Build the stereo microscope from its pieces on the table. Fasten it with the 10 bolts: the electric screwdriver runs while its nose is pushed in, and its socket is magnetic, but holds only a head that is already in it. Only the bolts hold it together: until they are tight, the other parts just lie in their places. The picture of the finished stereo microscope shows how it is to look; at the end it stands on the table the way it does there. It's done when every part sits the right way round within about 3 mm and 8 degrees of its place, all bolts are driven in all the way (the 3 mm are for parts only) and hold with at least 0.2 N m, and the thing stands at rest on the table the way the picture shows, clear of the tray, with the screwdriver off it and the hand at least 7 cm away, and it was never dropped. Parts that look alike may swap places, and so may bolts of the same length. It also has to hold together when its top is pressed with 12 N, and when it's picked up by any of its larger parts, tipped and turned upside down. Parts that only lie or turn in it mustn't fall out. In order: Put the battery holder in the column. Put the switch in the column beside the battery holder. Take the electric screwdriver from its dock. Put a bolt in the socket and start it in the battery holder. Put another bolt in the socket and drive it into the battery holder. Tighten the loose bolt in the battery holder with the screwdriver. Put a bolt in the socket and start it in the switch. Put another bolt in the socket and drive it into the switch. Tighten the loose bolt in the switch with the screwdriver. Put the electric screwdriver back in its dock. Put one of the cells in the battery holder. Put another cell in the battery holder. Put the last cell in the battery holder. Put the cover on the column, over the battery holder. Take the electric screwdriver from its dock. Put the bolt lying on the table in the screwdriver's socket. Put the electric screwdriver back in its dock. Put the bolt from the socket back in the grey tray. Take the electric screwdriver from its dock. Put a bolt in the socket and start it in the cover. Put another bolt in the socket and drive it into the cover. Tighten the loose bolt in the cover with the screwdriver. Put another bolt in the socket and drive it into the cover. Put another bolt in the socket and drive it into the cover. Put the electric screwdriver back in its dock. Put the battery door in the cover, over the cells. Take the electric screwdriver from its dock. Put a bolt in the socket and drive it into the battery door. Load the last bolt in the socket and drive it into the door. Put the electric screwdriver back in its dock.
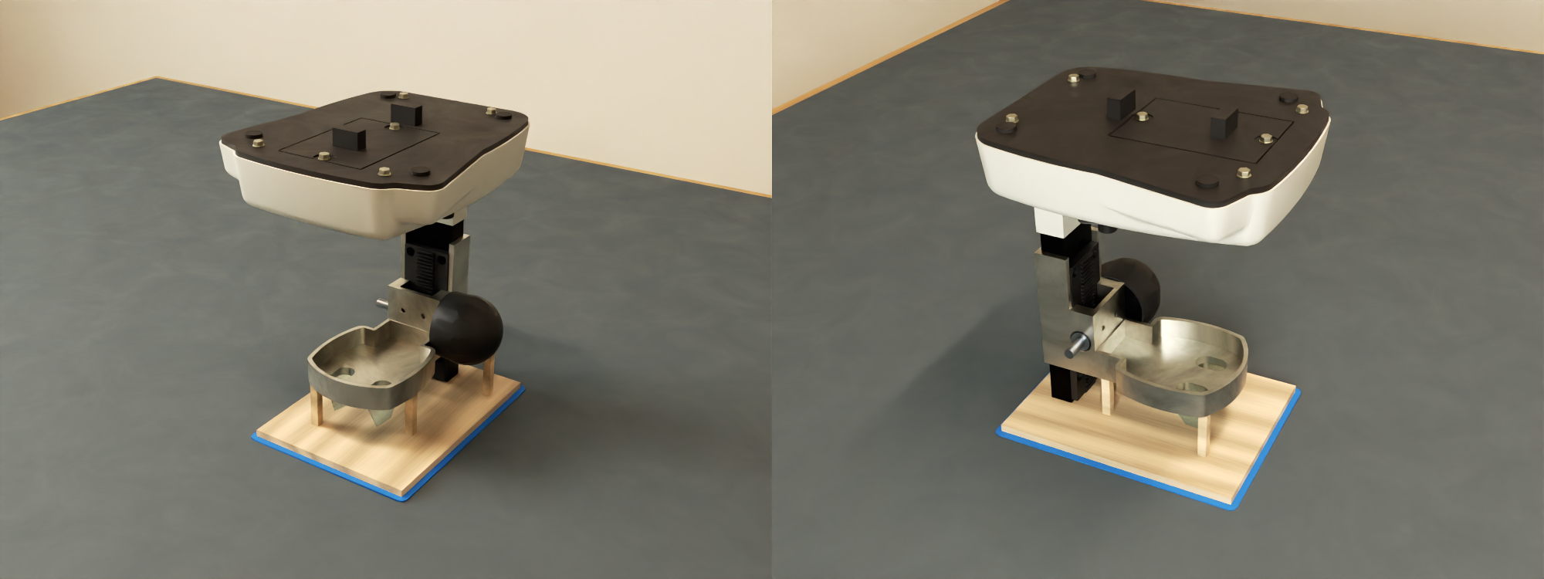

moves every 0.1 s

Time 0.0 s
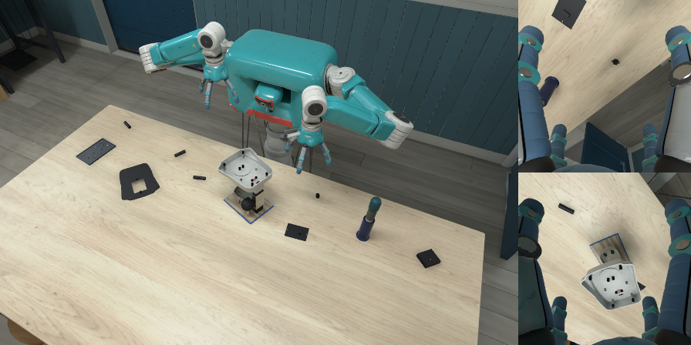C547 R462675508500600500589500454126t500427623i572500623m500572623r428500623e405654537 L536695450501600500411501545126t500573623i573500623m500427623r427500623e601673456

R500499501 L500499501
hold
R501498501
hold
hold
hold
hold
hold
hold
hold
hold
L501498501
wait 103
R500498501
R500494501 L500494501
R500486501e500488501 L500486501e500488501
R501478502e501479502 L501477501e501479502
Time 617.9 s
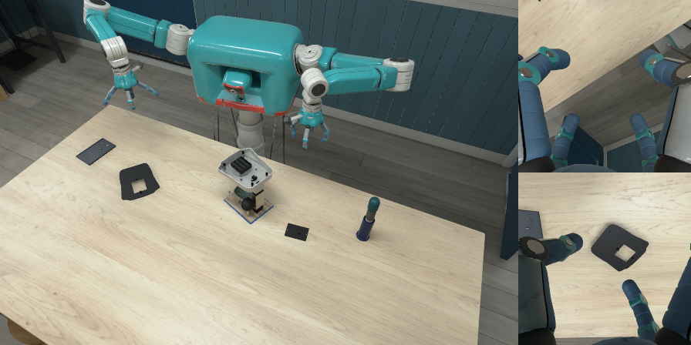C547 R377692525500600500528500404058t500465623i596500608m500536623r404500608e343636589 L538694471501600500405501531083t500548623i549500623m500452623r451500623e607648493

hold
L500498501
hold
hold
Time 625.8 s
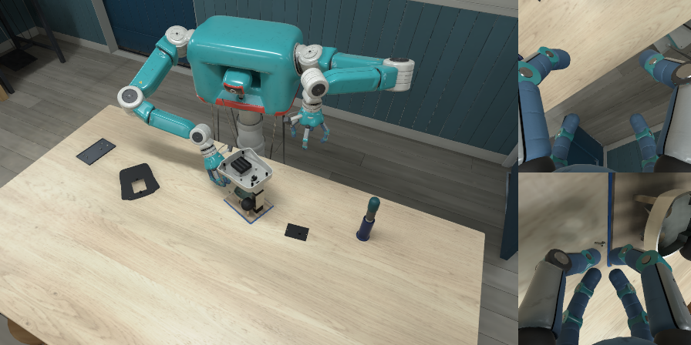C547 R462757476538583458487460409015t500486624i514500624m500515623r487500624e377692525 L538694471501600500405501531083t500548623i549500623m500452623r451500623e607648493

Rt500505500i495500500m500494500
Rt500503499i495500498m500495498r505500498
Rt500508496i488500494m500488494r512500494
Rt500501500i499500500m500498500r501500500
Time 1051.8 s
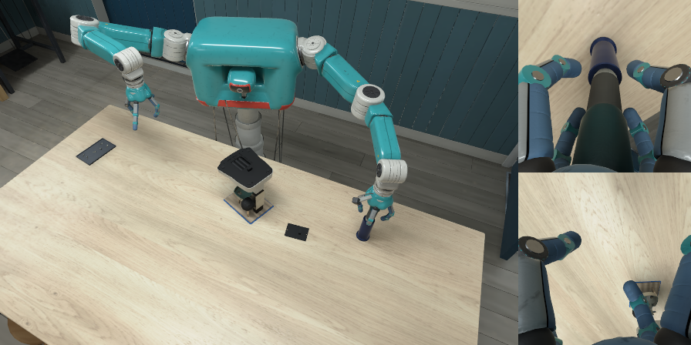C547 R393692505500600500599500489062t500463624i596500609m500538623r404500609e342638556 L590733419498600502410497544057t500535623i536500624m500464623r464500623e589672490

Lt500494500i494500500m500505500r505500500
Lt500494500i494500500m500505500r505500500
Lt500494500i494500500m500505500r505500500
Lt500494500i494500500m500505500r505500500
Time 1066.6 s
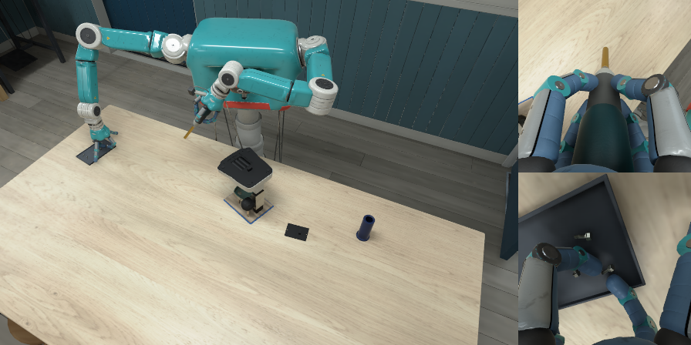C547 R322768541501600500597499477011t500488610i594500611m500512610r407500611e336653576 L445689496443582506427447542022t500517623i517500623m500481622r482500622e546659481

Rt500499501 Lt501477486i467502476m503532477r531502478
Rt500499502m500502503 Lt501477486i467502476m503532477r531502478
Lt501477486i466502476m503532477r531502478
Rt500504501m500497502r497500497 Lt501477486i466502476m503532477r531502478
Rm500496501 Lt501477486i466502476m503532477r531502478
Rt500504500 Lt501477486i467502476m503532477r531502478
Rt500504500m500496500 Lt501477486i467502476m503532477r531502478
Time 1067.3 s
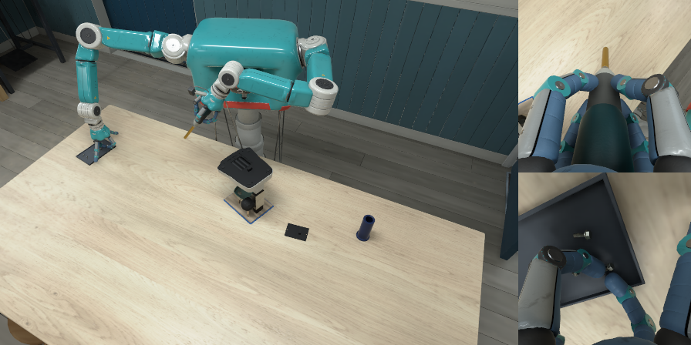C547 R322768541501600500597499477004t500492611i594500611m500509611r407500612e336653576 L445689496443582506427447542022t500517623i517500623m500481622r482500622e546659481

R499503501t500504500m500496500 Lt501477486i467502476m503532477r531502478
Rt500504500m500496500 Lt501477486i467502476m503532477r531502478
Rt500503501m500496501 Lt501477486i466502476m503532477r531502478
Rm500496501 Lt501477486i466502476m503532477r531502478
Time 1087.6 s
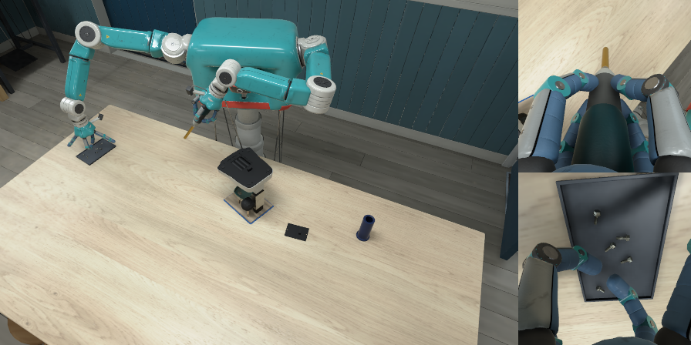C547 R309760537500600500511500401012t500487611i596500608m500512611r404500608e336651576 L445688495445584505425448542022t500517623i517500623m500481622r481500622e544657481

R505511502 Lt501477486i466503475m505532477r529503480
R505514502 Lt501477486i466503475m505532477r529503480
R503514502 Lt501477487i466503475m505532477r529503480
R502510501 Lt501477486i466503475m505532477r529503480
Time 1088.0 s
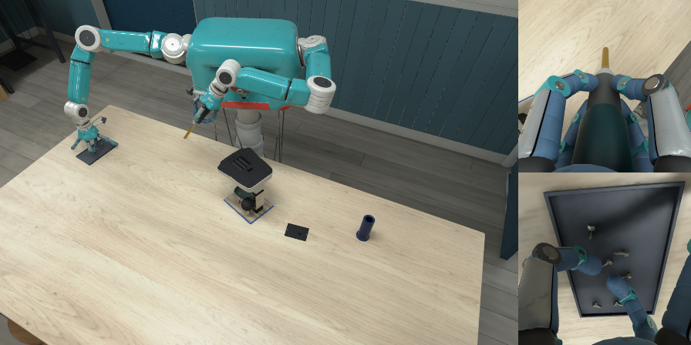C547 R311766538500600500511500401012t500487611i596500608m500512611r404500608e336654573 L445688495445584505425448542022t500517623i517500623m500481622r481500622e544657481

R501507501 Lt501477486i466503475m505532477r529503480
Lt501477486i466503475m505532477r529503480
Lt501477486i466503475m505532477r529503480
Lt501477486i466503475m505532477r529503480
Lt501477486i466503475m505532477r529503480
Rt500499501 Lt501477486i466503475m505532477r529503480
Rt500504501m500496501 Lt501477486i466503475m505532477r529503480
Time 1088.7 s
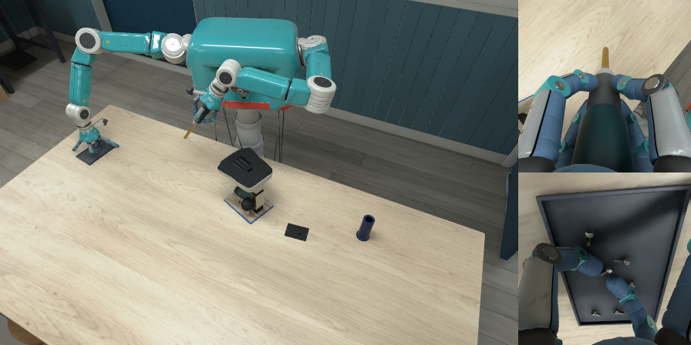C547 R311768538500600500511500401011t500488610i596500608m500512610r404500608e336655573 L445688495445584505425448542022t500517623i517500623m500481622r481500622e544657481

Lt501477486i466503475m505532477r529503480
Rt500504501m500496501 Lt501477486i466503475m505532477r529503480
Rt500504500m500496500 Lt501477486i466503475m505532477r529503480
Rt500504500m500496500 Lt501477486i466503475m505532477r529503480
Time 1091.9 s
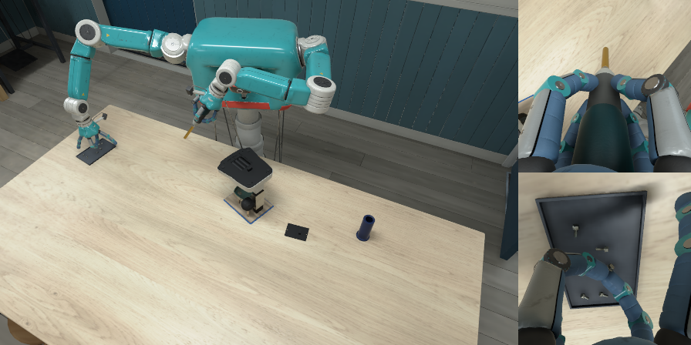C547 R315760537504600499511499401000t500495611i579500620m500505611r418500619e337650577 L445688495445584505425448542022t500517623i517500623m500481622r481500622e544657481

R539477484499501489500r505500502 Lt501477486i466503475m505532477r529503480
R544481481498500487500i498500501r504500502 Lt501477486i466503475m505532477r529503480
R546485480498500486500 Lt501477486i466503475m505532477r529503480
R548488481498500486500r502500501 Lt501477486i466503475m506532477r529503480
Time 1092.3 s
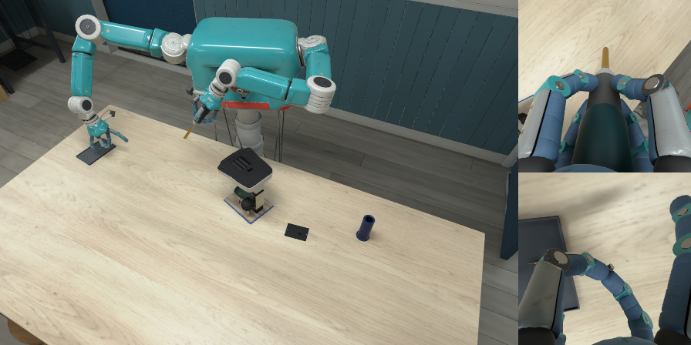C547 R334752529522598497510495401000t500495611i576500621m500505611r423500621e337647578 L445688495445584505425448542022t500517623i517500623m500481622r481500622e544657481

R548489482498500486500 Lt501477486i466503475m506532477r529503480
R547489483499500486500 Lt501477486i466503475m506532477r529503480
R549489483499501486500 Lt501477486i466503475m506532477r529503480
R551489483498501486500 Lt501477486i466503475m506532477r529503480
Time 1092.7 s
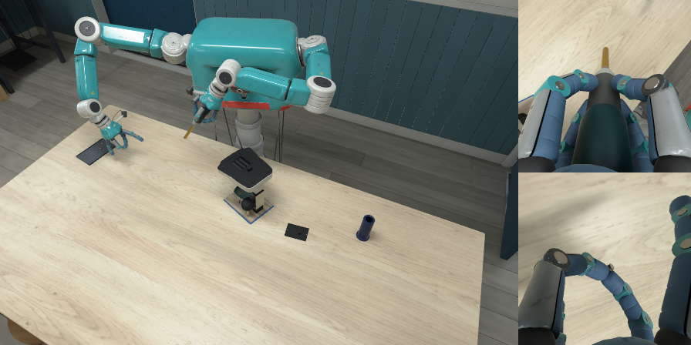C547 R358747520544590495508491401000t500495611i576500622m500505611r424500622e337649575 L445688495445584505425448542022t500517623i517500623m500481622r481500622e544657481

R551489481498500486500 Lt501477486i466503475m506532477r529503480
R550490480498500487500e499506482 Lt501477486i466503475m506532477r529503480
R549490481498500487500 Lt501477486i466503475m506532477r529503480
R549490482498500486500 Lt501477486i466503475m506532477r529503480
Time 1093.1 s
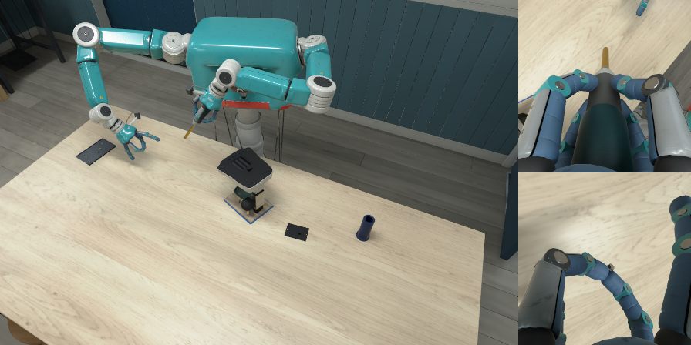C547 R381743511561579493506487401000t500495611i576500622m500505611r424500622e336651569 L445688495445584505425448542022t500517623i517500623m500481622r481500622e544657481

R547491482499500486500 Lt501477486i466503475m506532477r529503481
R546490480499500486500 Lt501477486i466503475m506532477r529503481
R547490480498500486500 Lt501477486i466503475m506532477r529503481
R545491481498500487500 Lt501477486i466503475m506532477r529503480
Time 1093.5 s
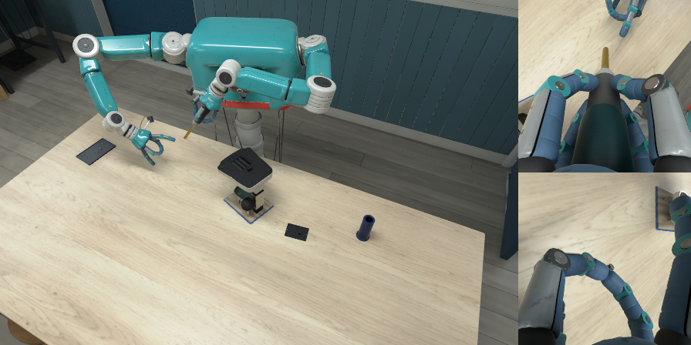C547 R401739503576565492503484401000t500495611i576500622m500505611r424500622e337658559 L445688495445584505425448542022t500517623i517500623m500481622r481500622e544657481

R537493484499501489500 Lt501477486i466503475m506532477r529503480
R525494489499501492500 Lt501477486i466503475m506532477r529503481
R512496495 Lt501477486i466503475m506531477r529503481
Lt501477486i466503475m506531477r529503481
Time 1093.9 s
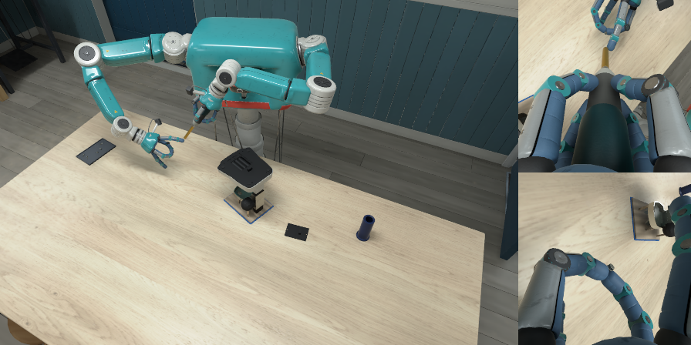C547 R411737498581557491500483401000t500495611i576500622m500505611r424500622e338663553 L445688495445584505425448542022t500517623i517500623m500481622r481500622e544657481

R501498501 Lt501477486i466503475m506532477r529503481
R500498501 Lt501477485i466503475m506532477r529503480
Lt501477486i466503475m506532477r529503481
Rt500511491m500483485 L500498501t501477486i466503475m506531477r529503480
Rt500513488m500480480 L495504501t501477486i466503475m506532477r529503480
Rt500514488 L490511501t501477486i466503475m506532477r529503480
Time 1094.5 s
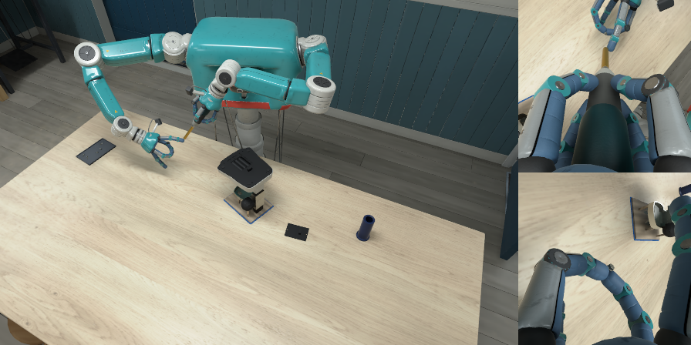C547 R411737498581557490500483401000t500495611i576500622m500505611r424500622e338663553 L444689495445584505425448542022t500517623i517500623m500481622r481500622e543657481

Rm500479479 L484520502t501477486i466503475m506532477r529503480
L480527503t501477486i466503475m506532477r529503480
Rt500513487 L481525503t501477486i466503475m506532477r529503480
L486519503t501477486i466503475m506532477r529503480
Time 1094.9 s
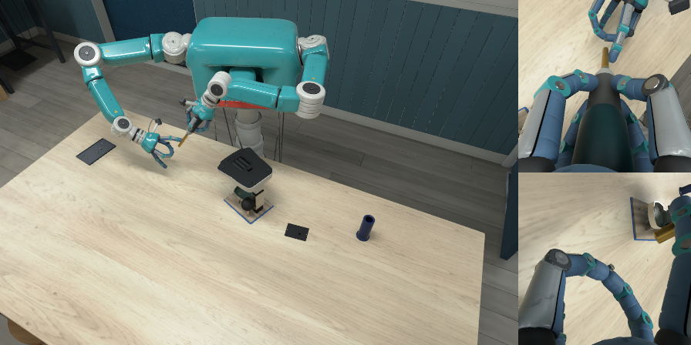C547 R411737498581557490500483401000t500496611i576500622m500505611r424500622e338663553 L436700496445584506425448542022t500517623i517500623m500481622r481500622e536663482

L492511502t501477486i466503475m506532477r529503480
L495505501t501477486i466503475m506532477r529503480
L498501501t501477486i466503475m506532477r529503480
Lt501477486i466503475m506532477r529503480
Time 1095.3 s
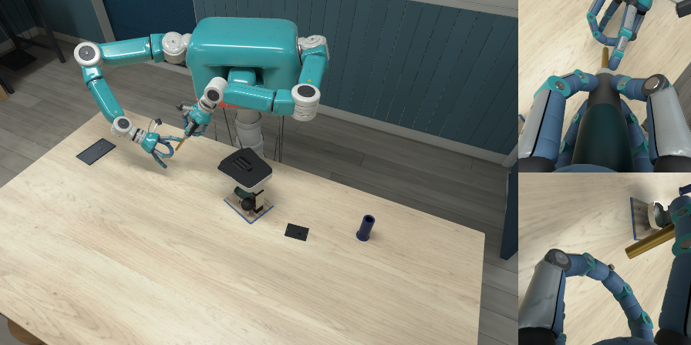C547 R411737498581557490500483401000t500496611i576500622m500505611r424500622e338663553 L433705496445584506425448542022t500517623i517500623m500481622r481500622e534666482

Lt501477486i466503475m506532477r529503480
Lt501477486i466503475m506532477r529503480
Lt501477486i466503475m506532477r528503480
Lt501477486i466503475m506532477r528503480
Lt501477486i466503475m506532477r528503480
Lt501477487i466503475m506532477r528503481
Lt501477487i466503475m506532477r528503481
Lt501477486i466503475m506532477r528503481
Lt501477486i466503475m506531477r528503481
Lt501477486i466503475m506531477r528503481
Lt501477486i466503475m506531477r528503481
Lt501477486i466503475m506531477r528503481
Lt501476485i466503475m506531477r528503481
Lt501476485i466503475m506531477r528503481
Lt501477486i466503475m506531477r528503481
Lt501477486i466503475m506532477r528503481
Lt501477486i466503475m506531477r528503481
Rm500479478 Lt501477486i466503475m506531477r528503481
Lt501477486i466503475m506531477r528503481
Lt501477486i466503475m506531478r528503481
L498498501t501477486i466503475m506531478r528503481
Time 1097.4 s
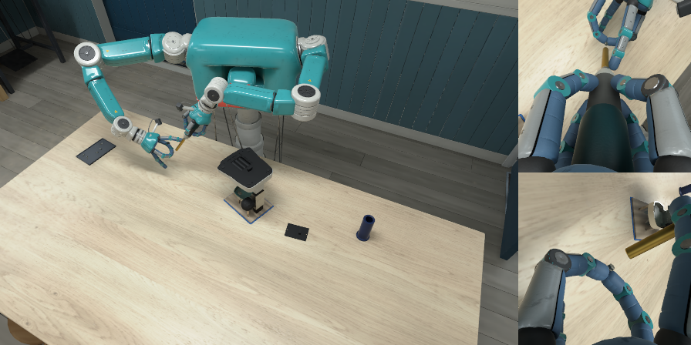C547 R411737498581557490500483401000t500496611i576500622m500505611r424500622e338663553 L433705496445584505425448542022t500517623i517500623m500481622r481500622e534666482

L496500501t501477485i466503475m506531477r528503481
L495500501t501477485i466503475m506531477r528503481
L495500502t501477486i466503475m506531477r528503481
L496499502t501478487i466503475m506532477r528503481
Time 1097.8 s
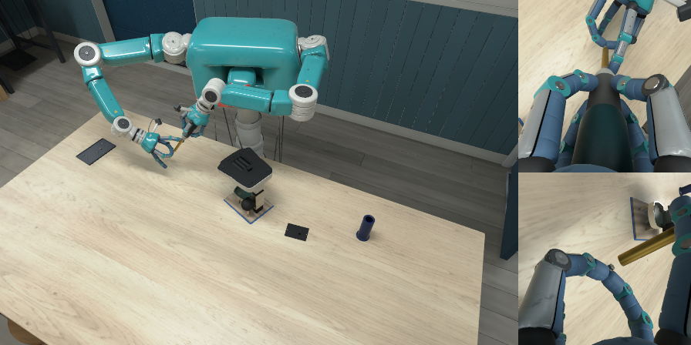C547 R411737498581557490500483401000t500496611i576500622m500505611r424500622e338663553 L431706496445584506425448542022t500517623i517500623m500481622r481500622e532666483

Lt501478487i466503475m506532477r528503481
Lt501478487i466503475m506532477r528503481
Lt501478486i466503475m506531477r528503481
Lt501477486i466503475m506531477r528503481
Rt500513488 Lt501477486i466503475m506531477r528503481
Lt501478486i466503475m506531477r528503481
Lt502478487i466503475m506532477r528503481
Lt502478486i466503475m506531477r528503481
Lt502477486i466503475m506531477r528503481
Lt502477486i466503475m506531477r528503481
Lt502478486i466503475m506531477r528503481
Lt502478487i466503475m506531478r528503481
Lt502478486i466503475m506531477r528503481
Lt502477486i466503475m506531477r528503481
Lt502477486i466503475m506531477r528503481
Lt502478486i466503475m506531477r528503481
Lt502478487i466503475m506531478r528503481
Lt502478486i466503475m506531477r528503481
Lt502477486i466503475m506531477r528503481
L500498501t502477486i466503475m506531477r528503481
L500500500t502478486i466503475m506531477r528503481
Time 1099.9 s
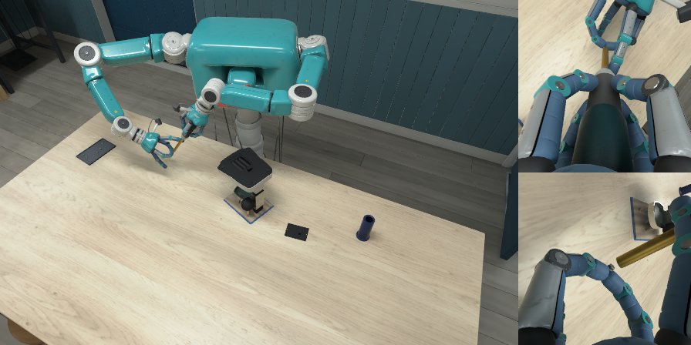C547 R411737498581557490500483401000t500496611i576500622m500505611r424500622e338663553 L431706496445584505425448542022t500517623i517500623m500481622r481500622e532666483

L499501499t502478487i466503475m506531478r528503481
L498501499t502478487i466503475m506531478r528503481
L498500500t502477486i466503475m506531477r528503481
L498499501t502477486i466503475m506531477r528503481
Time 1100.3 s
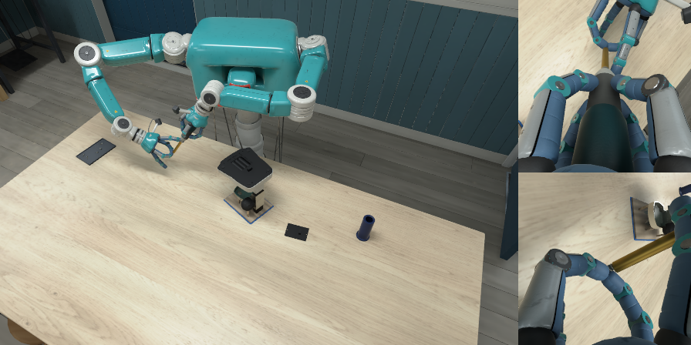C547 R411737498581557490500483401000t500496611i576500622m500505611r424500622e338663553 L430707495445584505425449542022t500517623i517500623m500481622r481500622e531667483

L499499502t502478487i466503475m506531478r528503481
L500498502500499500500t502478487i466503475m506531478r528503481
L500498502504493500500t502478487i466503476m506531478r528503482
R501497501 L500498502513480499500t502477486i466503475m506531477r528503481
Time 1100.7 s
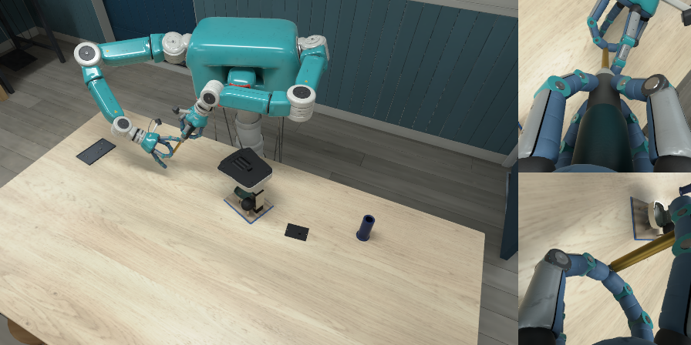C547 R411737498581557490500483401000t500496611i576500622m500505611r424500622e338663553 L430707496445584505424448538022t500517623i517500623m500481622r481500622e531667483

L500498502521469498500t502477486i466503475m506531477r528503481
L500499502525462497500t502477487i466503476m506531478r528503482
L499499502526460497500t502477486i466503476m506532478r528503481
L500499502526459498500t502478487i466503476m506531478r528503481
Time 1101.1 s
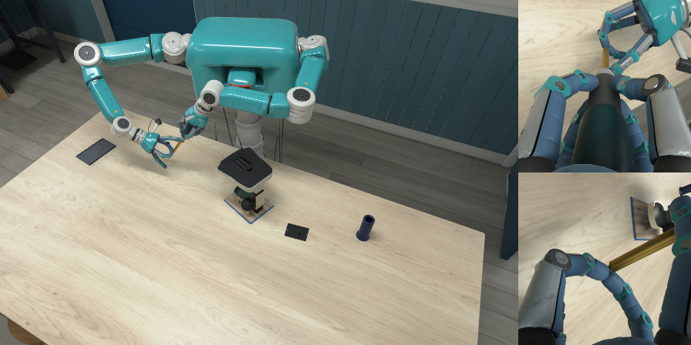C547 R410737498581558490500483401000t500496611i576500622m500505611r424500622e338663553 L430707496445584506418448475022t500517623i517500623m500481622r481500622e530670484

L500499501526460498500t502477486i467503477m506531478r528503482
L500499501524464498500t502476485i467503476m506531477r528503481
L499499501519472499500t502476485i467503476m506531478r528503481
L499499501510485500500t502477486i466503476m506531478r528503481
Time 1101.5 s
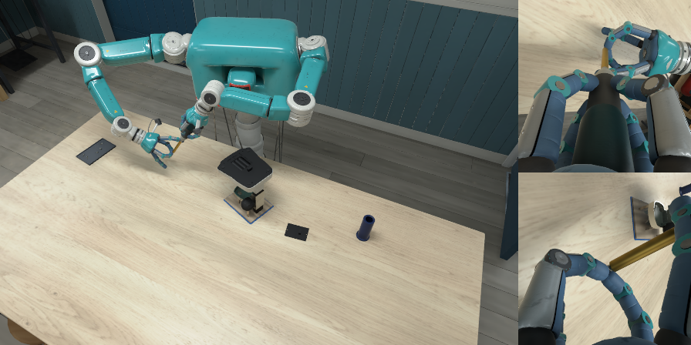C547 R410737498581558490500483401000t500496611i576500622m500505611r424500622e338663553 L430708496445583506441466427022t500517623i517500623m500481622r481500622e531673484

L499499501503495500500t502477486i467503477m506532478r528503481
Lt502477486i467503477m506532478r528503481
Lt502477486i467503477m506532478r528503482
Lt502477486i467503477m506532478r528503482
Lt502477486i467503477m506532478r528503482
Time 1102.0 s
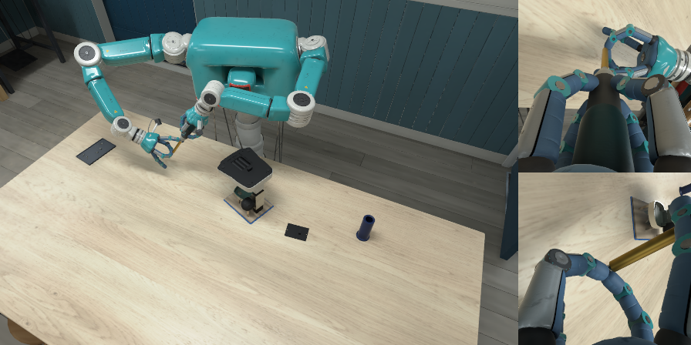C547 R410737498581558490500483401000t500496611i576500622m500505611r424500622e338663553 L430708496445583506448471420022t500517623i517500623m500481622r481500622e530673484

L500499501497502501500t502477486i467503477m506532478r528503482
L500499502491511501500t502477486i467503477m506532478r528503482
L500498501485521501500t502476485i467503476m506532478r528503481
L500498500480528502500t502477486i467503476m506531478r528503481
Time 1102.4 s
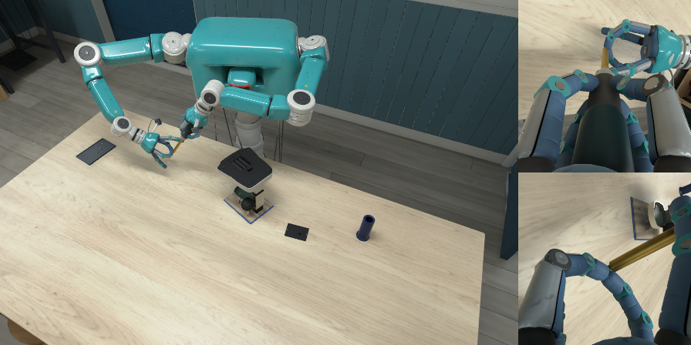C547 R410737498581557490500483401000t500496611i576500622m500505611r424500622e338663553 L430708496445583505433460438022t500517623i517500623m500481622r481500622e530672484

L500499500478531502500t502477486i466503476m506531478r528503481
Rt500512489m500480480 L500499500480528502500t502477486i466503476m506531478r528503482
Rt500509492i501500500m500483484r499500499 L499499500483523501500t502477486i466503476m506531478r528503481
Rt500507494i503500499m500486488r497500498 L499499501490514501500t502477486i466503476m506531478r528503482
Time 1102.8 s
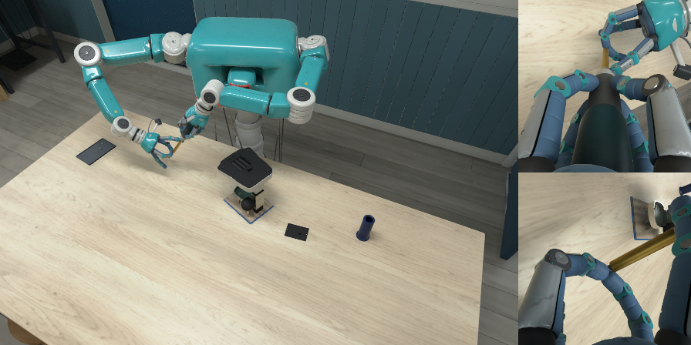C547 R410737498581558490500483401000t500496611i576500622m500505611r424500622e338663553 L430708496445584504418448475022t500517623i517500623m500481622r481500622e531669483

Rt500506495i505500497m500487489r495500497 Lt502477486i466503476m506531478r528503482
Ri505500497r494500497 L500499500499501500500t502477486i467503477m506531478r528503482
Rt500507494i505500497m500487488r495500498 Lt502477486i467503477m506531478r528503482
Lt502477486i466503475m506531478r528503481
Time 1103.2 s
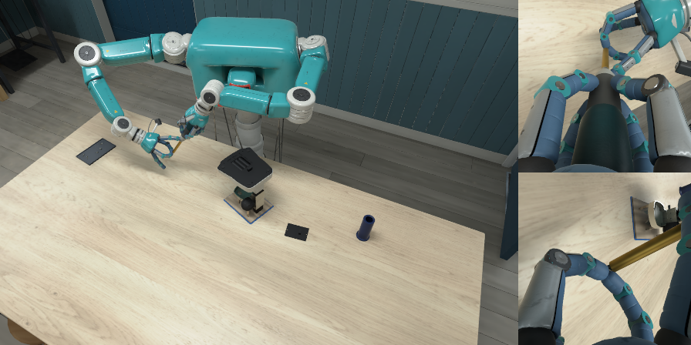C547 R410737498581558490500483401000t500495611i581500619m500505611r418500619e338663553 L430708496445584505417447481022t500517623i517500623m500481622r481500622e531669483

Rm500486487 Lt502477486i466503475m506531478r528503481
Rt500508493 Lt502477486i466503476m506531478r528503482
Rm500485486 Lt502477486i467503476m506531478r528503481
Rt500509492i499500501m500484485r501500500 L500498501t502477486i466503476m506531478r528503481
Rm500483484r502500501 L500497500t502477486i466503476m506531478r528503482
Rt500510491i498500501m500483483 L501496499500501500500t502477486i466503476m506531478r528503481
Ri498500501m500482483r502500501 L501496499t502476486i466503476m506531478r528503482
Rt500511491i498500501m500481482 L501496499500501500500t502477486i466503476m506531478r528503482
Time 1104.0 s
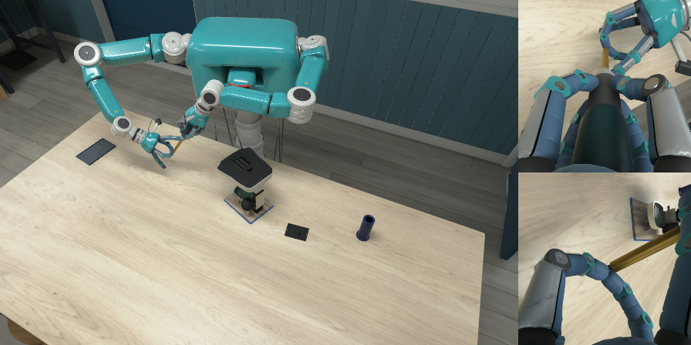C547 R411737498581557490500483401000t500495611i581500619m500505611r419500619e338663553 L430707496445584506417447481022t500517623i517500623m500481622r481500622e531669483

Rt500511490i498500501m500481481r502500501 L501495499499503500500t502477486i466503476m506531478r528503482
Rt500512489i498500501m500480480r502500501 L501495499491514501500t502477486i466503475m506531478r528503481
Ri498500501m500480479r502500501 L501495500482527502500t502477486i466503476m506531478r528503482
Rt500513488i498500501m500479478r503500501 L501496501478532503500t502477486i466503476m506531478r528503482
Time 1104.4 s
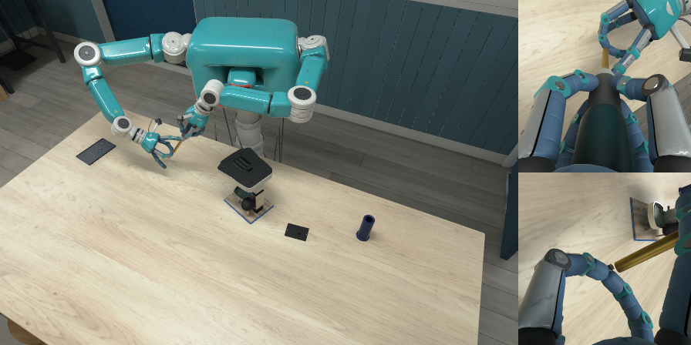C547 R411737498581557491500483401000t500495611i579500620m500505611r421500620e338663553 L430706495446584506416445506022t500517623i517500623m500481622r481500622e531668483

R500499501i497500501m500479477r503500501 L501496501479530503500t502477486i466503476m506531478r528503482
Ri497500501 L502497501486521502500t502477486i466503475m506531478r528503481
Ri498500501r501500501 L501497501494509500500t502477486i466503475m506531478r528503481
Rr501500501 Lt502477486i466503475m506531478r528503481
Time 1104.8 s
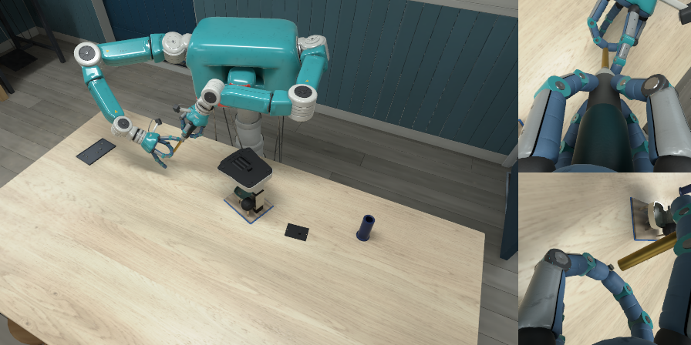C547 R411737498581557490500483401000t500495611i576500621m500505611r424500621e338663553 L431706495445584505425449542022t500517623i517500623m500481622r481500622e531666483

Lt502477486i466503476m506531478r528503482
Lt502477486i466503476m506531478r528503482
Lt502477486i466503475m506531478r528503481
Ri499500500 Lt502477486i466503475m506531478r528503481
Lt502477486i466503475m506531478r528503481
Lt502477485i466503475m506531478r528503481
Lt502477485i466503475m506531478r528503481
Lt502477486i466503476m506531478r528503482
Lt502478486i466503475m506531478r528503481
Lt502478486i466503475m506531478r528503481
Lt502477486i466503475m506531478r528503481
Lt502477486i466503475m506531478r528503481
Lt502477486i466503475m506531478r528503481
Lt502478486i466503475m506531478r528503481
L501497500t502478486i466503475m506531478r528503481
R498498501 L502495500t502477486i466503475m506531478r528503481
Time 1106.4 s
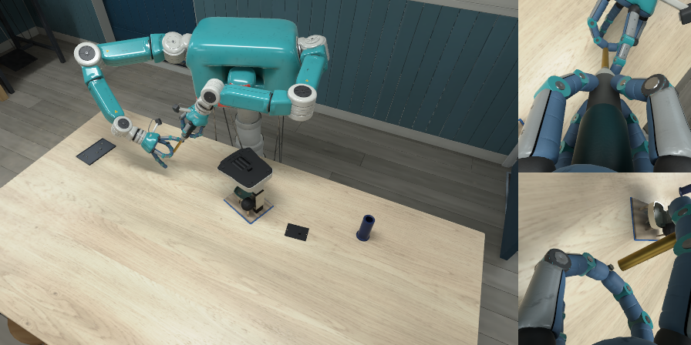C547 R411737498581557490500483401000t500495611i575500622m500505611r424500622e338663553 L430706495446584505425449542022t500517623i517500623m500481622r481500622e531666483

R493495502 L506491500t502477486i466503475m506531478r528503481
R487491503 L511484501t502477486i466503475m506531478r528503481
R477492506500500503500 L517476500t502478486i466503475m506531478r528503481
R465497511501500508500 L522468500t502478486i466503475m506531478r528503481
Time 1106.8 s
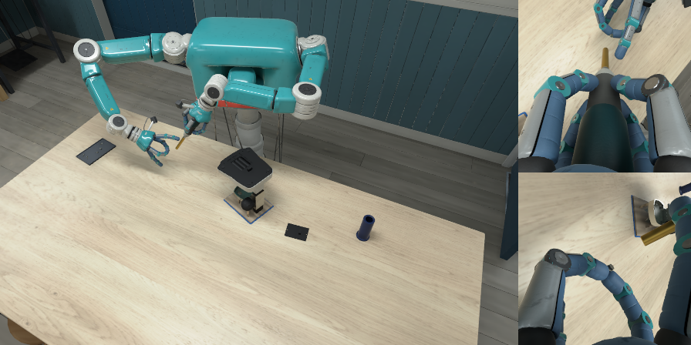C547 R405735500580559491501483401000t500495611i575500622m500505611r424500622e337660557 L435700495446584505425449542022t500517623i517500623m500481622r481500622e536663482

R457503515501500511500 L524467501t502477486i466503475m506531478r528503481
R453508518502500513500 L522469501500500501500t502477486i466503475m506531478r528503481
R452510520502500514500 L515478500t502477486i466503475m506531478r528503481
R452510519502500515500 L506489500t502478486i466503475m506531478r528503481
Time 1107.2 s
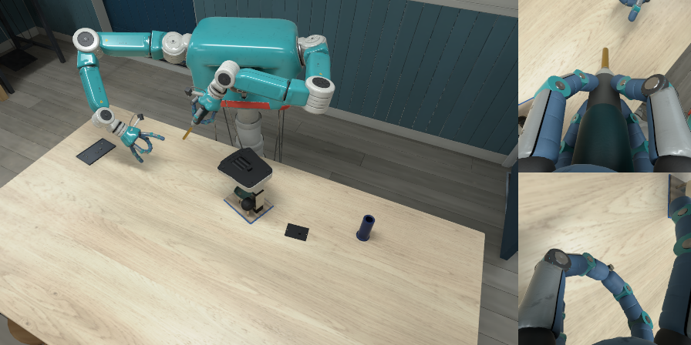C547 R385739507568573492503486401000t500495611i575500622m500505611r424500622e336654565 L444688495445583505426448542022t500517623i517500623m500481622r481500622e544657481

R451509519502499514500 L501496501t502478486i466503475m506531478r528503481
R448508519502499514500 Lt502477486i466503475m506531478r528503481
R448509518501500515500 Lt502477486i466503475m506531478r528503481
R450510516501500515500 Lt502477486i466503475m506531478r528503481
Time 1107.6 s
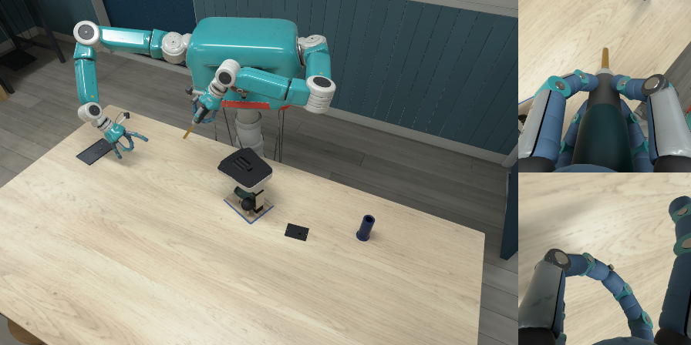C547 R362744514551586494507489401000t500495611i575500622m500505611r424500622e337650572 L444688495445583505426448542022t500517623i517500623m500481622r481500622e544657481

R450510515502500514500 Lt502478486i466503475m506531478r528503481
R450510516502500514500 Lt502478486i466503475m506531478r528503481
R450509517502500514500 Lt502477486i466503475m507531478r528503481
R451508517501500515500 Lt502477486i466503475m507531478r528503481
